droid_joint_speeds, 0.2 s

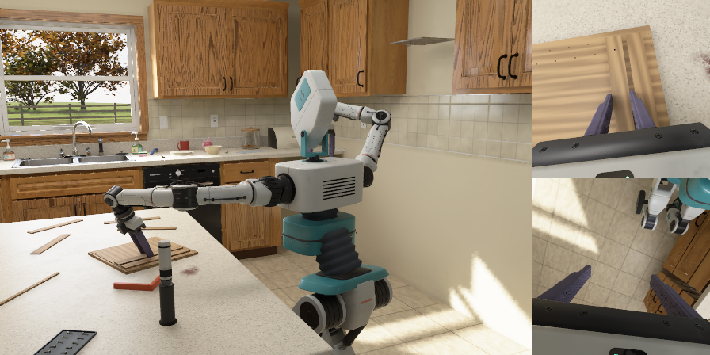R joints -13 135 36 91 -44 103 -154, 382 -333 312, 0 0 -100, 1 100 0, 128. L joints 114 84 -121 61 -60 93 -107, 380 576 28, 5 -42 -90, -99 -12 0, 37. Torso joints 207. Base. Camera -1280 1255 594, 79 -59 -16, -60 -80 -1

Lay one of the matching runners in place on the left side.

[-0.01, 0.01, 0.00, -0.01, 0.00, 0.00, 0.00, 0.00, -0.04, -0.01, -0.01, -0.01, 0.02, -0.05, -0.01, 1.00, 0.000, 0.000, 0.000, 0.00]
